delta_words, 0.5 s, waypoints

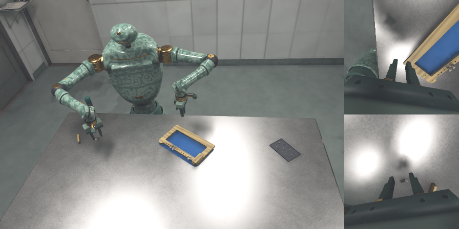R -608 1208 1205, -3 100 3, -83 0 -56, 39. L -55 1169 1315, 1 100 0, -29 0 -96, 22. Base. Camera 1282, -7 66 74, 99 11 0

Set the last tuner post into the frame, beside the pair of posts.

R left 2 down 2 away 8 ccw 18 tipright 1 open 7 L right 0
